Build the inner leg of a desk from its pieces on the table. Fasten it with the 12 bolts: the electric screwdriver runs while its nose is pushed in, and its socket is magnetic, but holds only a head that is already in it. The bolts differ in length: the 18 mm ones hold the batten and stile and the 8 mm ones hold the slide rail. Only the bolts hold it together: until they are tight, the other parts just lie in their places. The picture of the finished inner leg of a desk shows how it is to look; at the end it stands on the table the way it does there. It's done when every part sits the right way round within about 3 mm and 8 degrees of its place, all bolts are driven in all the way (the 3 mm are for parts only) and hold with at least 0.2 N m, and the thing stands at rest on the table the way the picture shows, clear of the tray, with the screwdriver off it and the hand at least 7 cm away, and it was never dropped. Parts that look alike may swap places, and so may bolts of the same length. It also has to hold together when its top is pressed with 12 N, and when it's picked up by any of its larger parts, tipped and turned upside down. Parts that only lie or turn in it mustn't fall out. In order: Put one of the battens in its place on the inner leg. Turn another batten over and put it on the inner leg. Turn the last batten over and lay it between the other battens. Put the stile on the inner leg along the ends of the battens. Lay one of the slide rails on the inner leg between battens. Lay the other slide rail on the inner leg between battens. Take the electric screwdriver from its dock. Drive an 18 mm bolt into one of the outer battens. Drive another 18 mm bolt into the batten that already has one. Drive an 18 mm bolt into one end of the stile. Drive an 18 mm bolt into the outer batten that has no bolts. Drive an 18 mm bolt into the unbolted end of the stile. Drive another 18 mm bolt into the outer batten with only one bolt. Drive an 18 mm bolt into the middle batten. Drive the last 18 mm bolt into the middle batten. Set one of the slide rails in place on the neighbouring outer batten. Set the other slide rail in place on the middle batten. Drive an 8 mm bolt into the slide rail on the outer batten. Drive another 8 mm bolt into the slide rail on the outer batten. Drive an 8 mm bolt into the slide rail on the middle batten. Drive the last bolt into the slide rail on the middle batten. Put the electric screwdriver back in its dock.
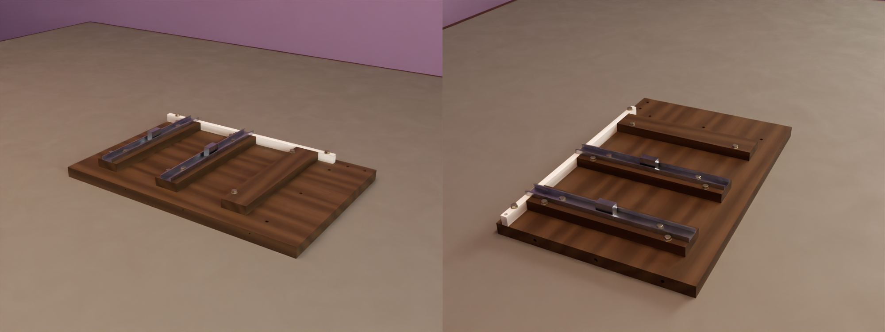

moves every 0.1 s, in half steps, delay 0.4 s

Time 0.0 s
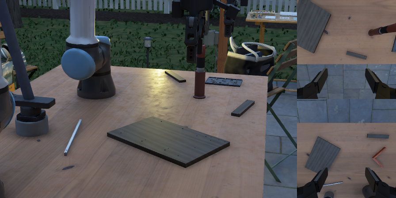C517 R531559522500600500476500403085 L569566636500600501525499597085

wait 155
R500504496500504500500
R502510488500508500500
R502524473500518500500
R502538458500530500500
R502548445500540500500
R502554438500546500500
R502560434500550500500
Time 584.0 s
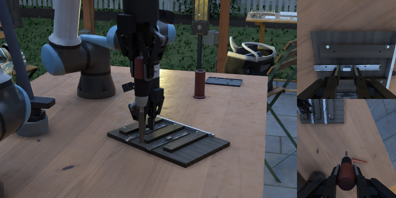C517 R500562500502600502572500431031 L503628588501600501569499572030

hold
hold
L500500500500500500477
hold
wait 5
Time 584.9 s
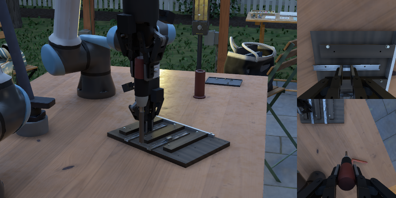C517 R500562500502600502572500431031 L503628588501600501569499572017

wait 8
L500496500
L500490500
L499478503
L500464504
L498454512
L495452524
L492468536
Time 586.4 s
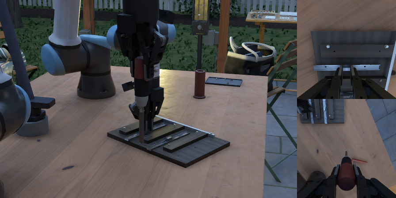C517 R500562500502600502572500431031 L503627588501600501569499572016

L488486544
L489504541
L493512534
L498512520
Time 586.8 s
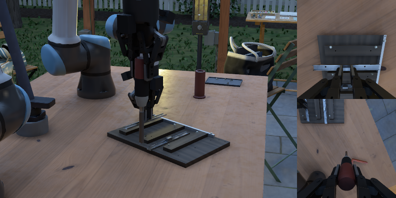C517 R500562500502600502572500431031 L502618591501600500570499572016

L499508509
hold
hold
L498500501
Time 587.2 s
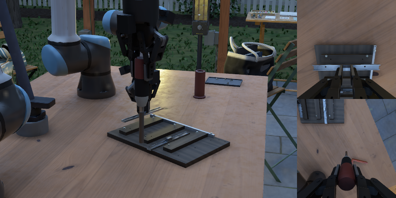C517 R500562500502600502572500431031 L500618600501600500569499572016

hold
hold
hold
hold
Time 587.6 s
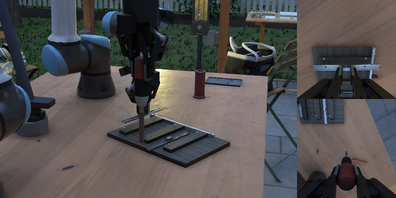C517 R500562500502600502572500431031 L500619601501600501569499572016

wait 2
L500502500
L502508499
L501516497
L499524498
L500524500
L500518500
L500512500
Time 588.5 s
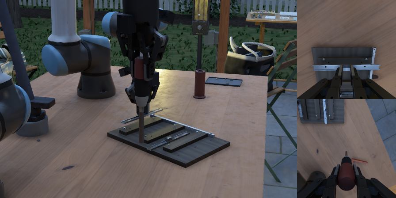C517 R500562500502600502572500431031 L500619601501600501569499572016

L499508498
hold
L498502501
L497502503
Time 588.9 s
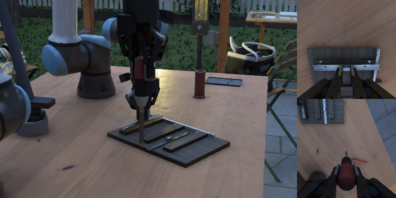C517 R500562500502600502572500431031 L500624601500600501569499572016

hold
hold
L498500501
hold
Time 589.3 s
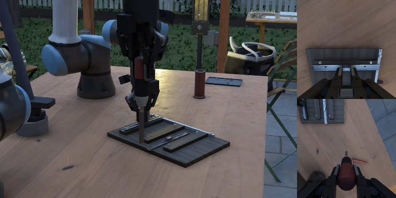C517 R500562500502600502572500431031 L500625600501600501569499572016

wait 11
L499500503501500502514
hold
L500500500
hold
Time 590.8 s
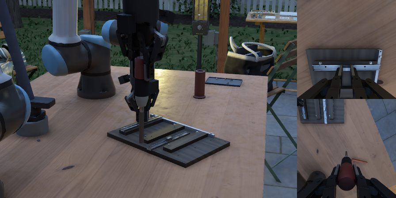C517 R500562500502600502572500431031 L500625601501600500569499572016

hold
hold
hold
hold
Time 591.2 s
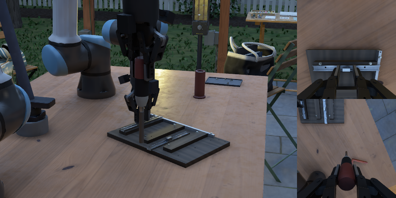C517 R500562500502600502572500431031 L499625601500600501569500572031

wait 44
L500498500
L500492500
L500480500
L502466499
L509458490
L518460475
L530470454
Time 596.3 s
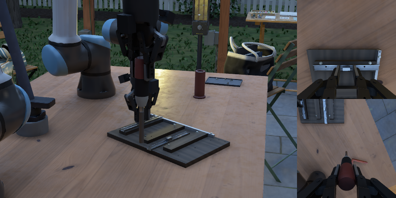C517 R500562500502600502572500431031 L499624601500600501569499572031

L543488438
L551500426
L555504420
L550504429
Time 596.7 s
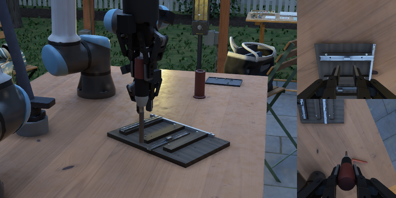C517 R500562500502600502572500431031 L502616597500600500570499572031

L542502441
L530502459
L518502475
L508500488
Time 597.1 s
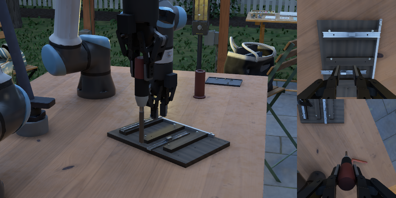C517 R500562500502600501572500431031 L513615581500600501569499572031

L503500497
hold
hold
hold
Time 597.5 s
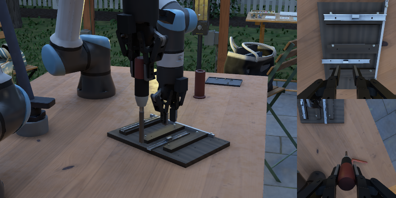C517 R500562500502600502572500431031 L519616573500600501569499572031

hold
hold
hold
hold
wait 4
